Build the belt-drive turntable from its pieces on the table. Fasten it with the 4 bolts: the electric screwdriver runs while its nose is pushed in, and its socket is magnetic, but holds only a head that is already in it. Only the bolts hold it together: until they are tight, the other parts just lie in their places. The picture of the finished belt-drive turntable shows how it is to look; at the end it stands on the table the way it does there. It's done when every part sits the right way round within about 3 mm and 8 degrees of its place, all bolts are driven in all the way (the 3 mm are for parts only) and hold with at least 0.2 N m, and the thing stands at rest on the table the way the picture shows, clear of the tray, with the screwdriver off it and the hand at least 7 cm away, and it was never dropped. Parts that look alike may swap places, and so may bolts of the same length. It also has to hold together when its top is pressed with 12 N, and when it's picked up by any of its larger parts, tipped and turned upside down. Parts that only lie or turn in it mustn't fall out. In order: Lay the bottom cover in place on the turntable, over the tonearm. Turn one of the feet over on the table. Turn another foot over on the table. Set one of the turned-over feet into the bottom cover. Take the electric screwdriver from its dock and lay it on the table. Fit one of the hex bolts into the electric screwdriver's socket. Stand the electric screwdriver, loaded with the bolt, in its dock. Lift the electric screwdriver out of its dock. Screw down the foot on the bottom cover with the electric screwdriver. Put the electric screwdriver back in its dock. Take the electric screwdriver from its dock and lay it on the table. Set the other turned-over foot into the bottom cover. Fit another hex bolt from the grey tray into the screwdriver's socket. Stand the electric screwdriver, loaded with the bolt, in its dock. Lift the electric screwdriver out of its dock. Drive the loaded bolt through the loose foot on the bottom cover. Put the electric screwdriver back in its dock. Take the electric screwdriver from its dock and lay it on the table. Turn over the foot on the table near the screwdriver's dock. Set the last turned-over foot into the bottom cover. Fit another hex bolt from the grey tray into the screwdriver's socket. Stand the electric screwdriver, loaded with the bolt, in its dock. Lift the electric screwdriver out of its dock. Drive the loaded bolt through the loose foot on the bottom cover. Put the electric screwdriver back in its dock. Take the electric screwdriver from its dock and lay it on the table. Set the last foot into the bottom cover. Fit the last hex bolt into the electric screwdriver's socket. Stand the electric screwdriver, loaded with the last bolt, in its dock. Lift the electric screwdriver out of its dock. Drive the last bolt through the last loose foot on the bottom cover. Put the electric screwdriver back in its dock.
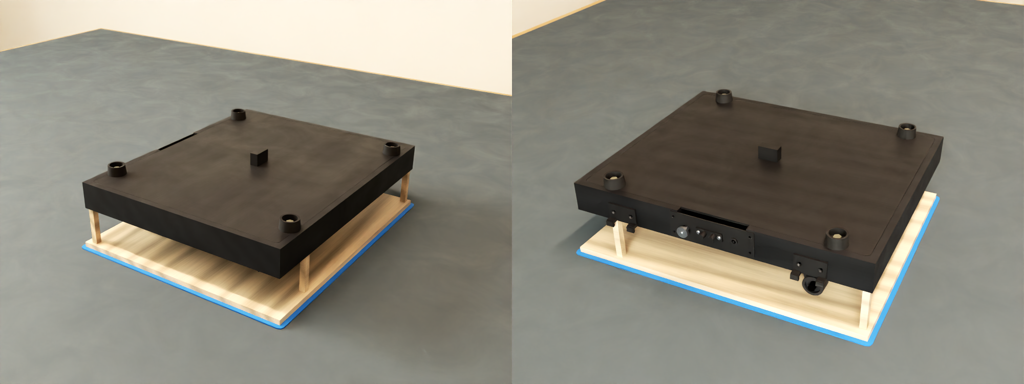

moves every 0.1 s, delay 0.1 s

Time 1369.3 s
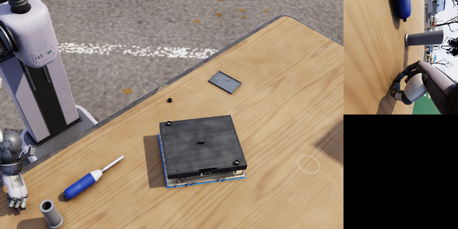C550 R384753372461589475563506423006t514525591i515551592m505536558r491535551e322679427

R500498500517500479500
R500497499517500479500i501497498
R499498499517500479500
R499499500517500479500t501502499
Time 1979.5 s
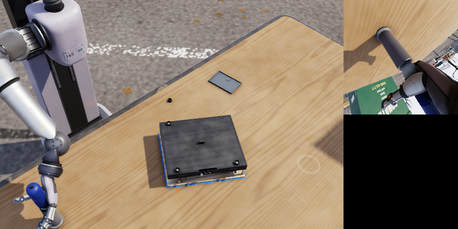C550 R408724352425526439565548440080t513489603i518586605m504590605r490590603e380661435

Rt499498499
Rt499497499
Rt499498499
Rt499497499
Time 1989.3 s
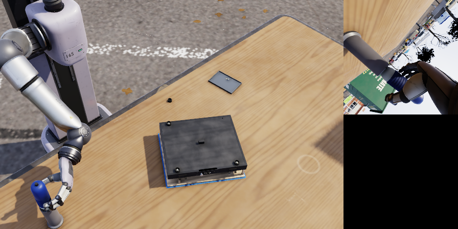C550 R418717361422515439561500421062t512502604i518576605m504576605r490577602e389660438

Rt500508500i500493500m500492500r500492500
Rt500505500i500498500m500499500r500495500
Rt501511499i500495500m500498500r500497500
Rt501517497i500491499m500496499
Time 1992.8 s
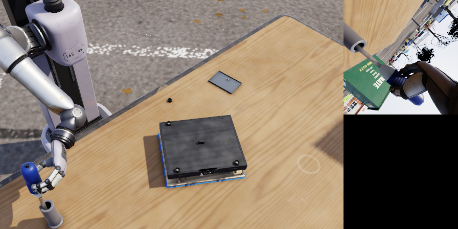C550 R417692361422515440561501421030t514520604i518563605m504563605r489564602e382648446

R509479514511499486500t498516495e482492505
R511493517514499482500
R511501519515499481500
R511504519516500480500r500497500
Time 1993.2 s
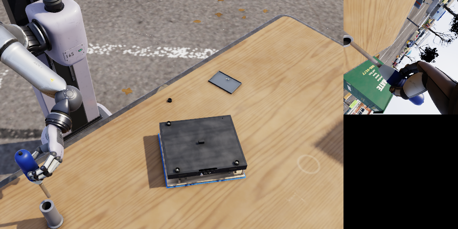C550 R420686364425532442562501421030t514520604i518563605m504563605r489564602e376646447

R511505519516500480500
R511504519516500480500
R512505518516499480500
R511505518516499480500t498516496e482507495
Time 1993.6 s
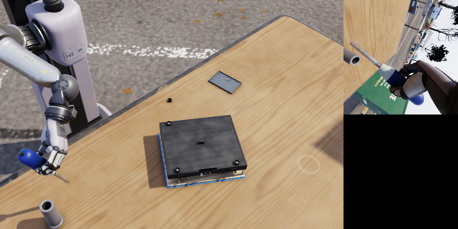C550 R423689370435556450562502422030t514520604i518563605m504563605r489563603e372646447

R511505518516499480500
R510506518516500480500
R509508518516500480500
R509512518517500480500m500496499
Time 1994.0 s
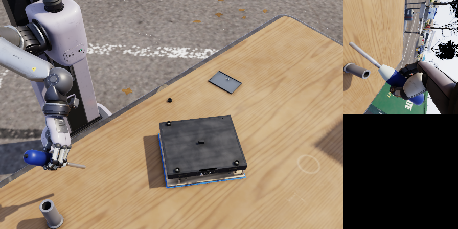C550 R426692375449576461563502422030t513520604i518562605m504563605r489563603e366649445

R509516518517500480500
R509521517517500480500
R508527517516499480500e477521488
R508532516516499480500
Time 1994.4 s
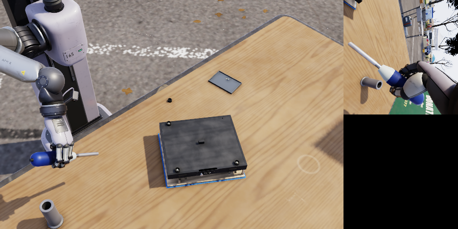C550 R429698380466591476564503423030t512519604i518562605m504563605r489563603e360653442

R508537516516499480500i499490498
R508539516516500480500
R508543517516500480500
R508545518516500480500t500517495
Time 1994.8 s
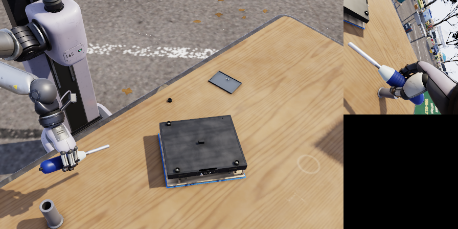C550 R432710385486599492565503424030t512519604i517562605m503563605r489563603e354661439

R508550517515500481500
R508556514513500484500e488531489
R507557510509500488500
R505554506
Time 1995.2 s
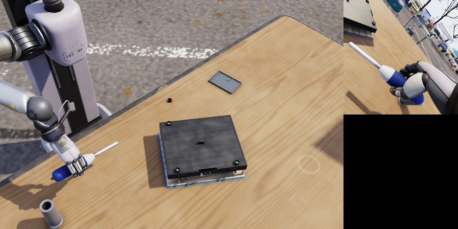C550 R435726390505600507565502424030t512520604i517562605m503563605r489563603e350669435

R502544503503500496500m500497500
R500533502
R500520502r501496499
R500510501m500496499
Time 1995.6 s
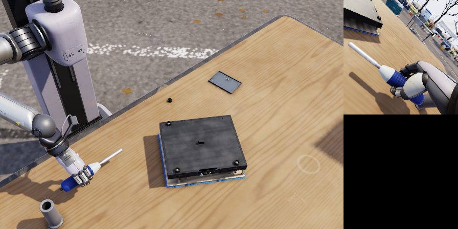C550 R436740391509599511566502425030t512520604i517562605m503563606r489564603e351673433

hold
Rr500497499
hold
hold
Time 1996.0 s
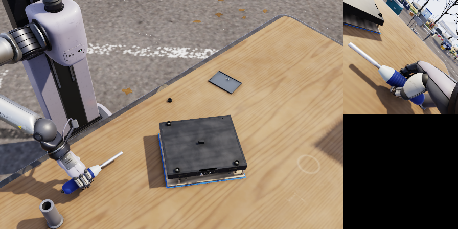C550 R436742391510599511566502425030t512520604i517562605m503563606r490564602e352673433

hold
Rt501517495
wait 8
Rt502517496
hold
hold
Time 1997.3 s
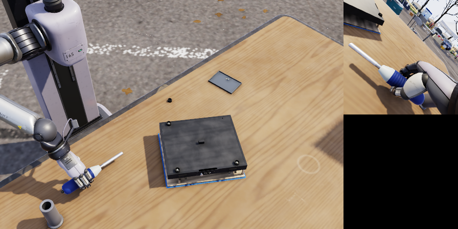C550 R436742391510599511566502425030t512520604i517562605m503563605r489563602e352673433

Rr500498500
Rt501517495
hold
Rr500497499
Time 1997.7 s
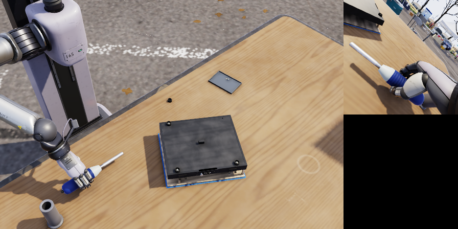C550 R436742391510599511566502425030t513520604i517562605m503563605r489564602e352673433

hold
hold
hold
hold
Rr501498500
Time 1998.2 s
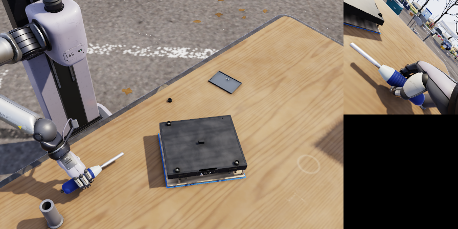C550 R436742391510599511566502425030t513520604i517563605m503563605r489563602e352673433

hold
hold
Rt500517495
hold
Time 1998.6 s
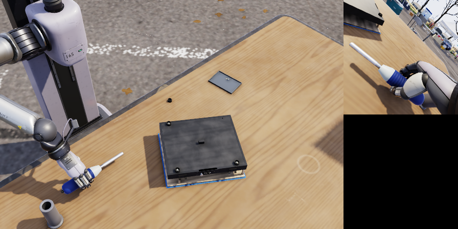C550 R436742391510599511566502425030t512520604i517563605m503563605r490564602e352673433

hold
hold
Rt501517495
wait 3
Rr500497499
hold
hold
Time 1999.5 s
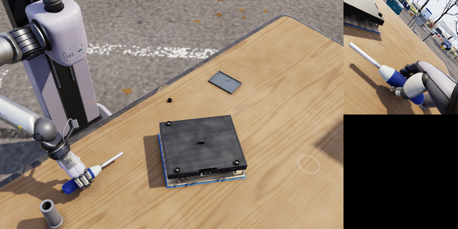C550 R436742391510599511566502425030t512520604i517562605m503563605r490564602e352673433

Rr500498500
hold
hold
hold
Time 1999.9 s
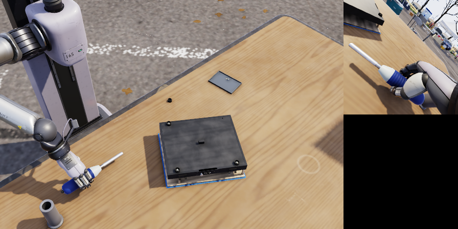C550 R436742391510599511566502425030t512520604i517563605m503563605r490564602e352673433

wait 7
Rt502517495
hold
hold
hold
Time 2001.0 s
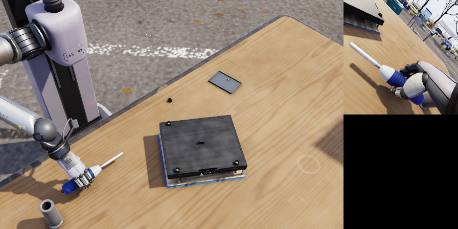C550 R436742391510599511566502425030t513520604i517563605m503563605r490564602e352673433

Rt501517495
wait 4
R500501502
R499507502501500498500
R499514502502500497500
R498520501503501495500
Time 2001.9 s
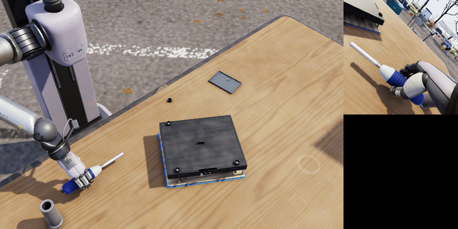C550 R436743391510599512566502425030t513520604i517563605m503563605r490564602e352674433

R498521500504501495500t500517495
R498518501503501496500
R498512501502500497500
R499506502501500498500
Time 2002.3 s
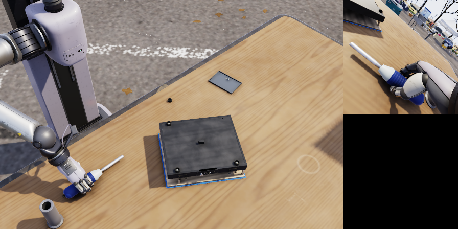C550 R436750391515598515565502424030t512520604i517563605m503563605r489564602e351677432

hold
hold
hold
Ri500489498
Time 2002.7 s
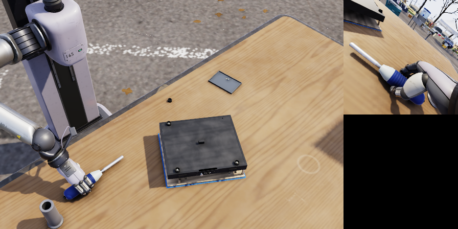C550 R436750391517597516565501424030t512520604i518563605m503564605r489564602e351677432

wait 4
R500502502t501514496i500490498r500498500
Rt500506499i500496500m500498500r500499500
Rt500499500i500501500m500501500r500501500
Rt500498500i500502500m500502500r500502500
Rt500497500i500503500m500503500r500503500
Rt500496500i500504500m500504500r500504500
Rt500491500i500505500m500505500r500505500
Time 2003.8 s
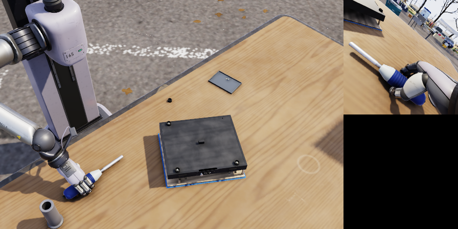C550 R435751391516597516565502424036t512517604i518566606m503566606r489567602e351677432

Rm500503500r500503500
hold
hold
hold
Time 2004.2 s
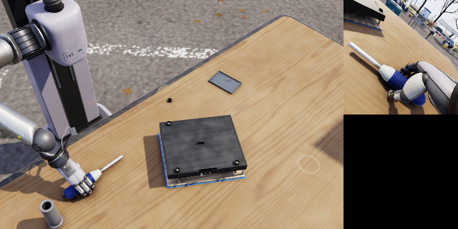C550 R435751391516597516565502424048t512509604i518570606m503570606r489570602e351677432

R500498501
R500495500
R500490501e494502501
R500485501
R500477501
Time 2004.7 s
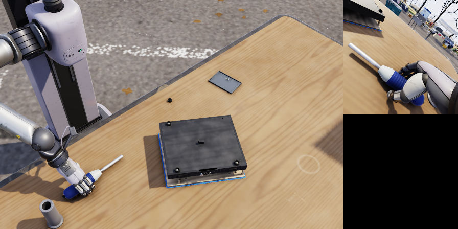C550 R435749391516597516565502424048t512509604i518570606m503570606r489570602e350678432

R500469501
R500461501
R501458501
R501466501
